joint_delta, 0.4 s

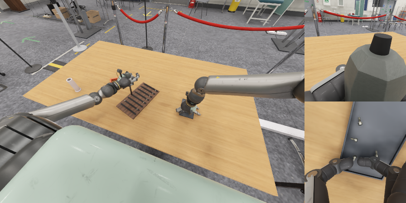R joints 97 15 -125 96 -53 -3 -122, 526 -61 4, 12 4 -99, 38 -93 0, 6, tips 0 -13 129, 23 102 130, 0 11 130, -23 102 130. L joints -6 64 -23 107 14 6 146, 618 328 160, 91 -40 -4, -40 -91 -1, 0, tips 0 4 140, 23 33 49, 0 18 74, -23 33 49. Torso joints 684. Base. Head 20 55. Camera 120 25 640, 54 20 -82, 35 -94 0

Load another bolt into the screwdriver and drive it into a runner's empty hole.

R498500499500501498500494t500505500i500501499m500496500r500500500 L492497499508514501475500t500493498i495455472m505471447r505453471 B500500500
